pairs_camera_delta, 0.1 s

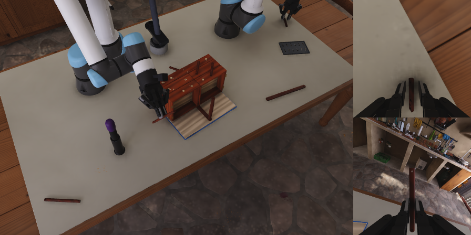R -56 -23 1022, 37 93 -6, -74 25 -63, 10. L 658 -610 1707, -1 55 84, 100 2 0, 26. Camera 1119, 0 -55 -83

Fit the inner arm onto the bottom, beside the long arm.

R: position x=+24 y=-21 z=+11 rotation rx=+10.0 ry=-10.4 rz=-0.3 grip=-10 | L: position x=+0 y=+2 z=+3 rotation rx=+0.1 ry=+0.1 rz=-0.1
